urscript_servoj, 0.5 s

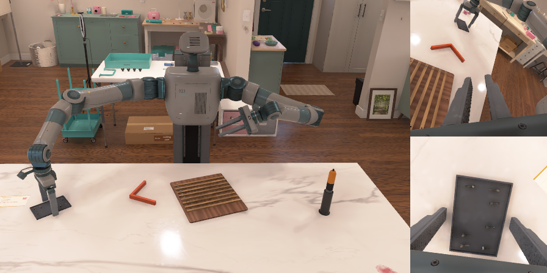R joints 99 54 -125 54 -69 71 48, 665 -628 773, 0 0 -100, -80 -60 0, 118. L joints 62 65 -50 129 -55 52 9, 448 120 1028, -1 -91 -42, -70 -29 65, 24. Torso joints 592. Base. Camera 1974 -41 1775, -89 5 -45, 5 100 3
servoj([1.7291, 0.9395, -2.1840, 0.9493, -1.1962, 1.2391, 0.8386]) # right
rq_move(19) # right
servoj([1.0887, 1.1328, -0.8686, 2.2572, -0.9525, 0.9127, 0.1506]) # left
rq_move(206) # left
set_torso([0.592])
set_base([0.000, 0.000, 0.0000])

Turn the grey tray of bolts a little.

servoj([1.7330, 0.9452, -2.1845, 0.9597, -1.2017, 1.2323, 0.8438]) # right
rq_move(85) # right
set_base([0.000, 0.000, -0.0003])
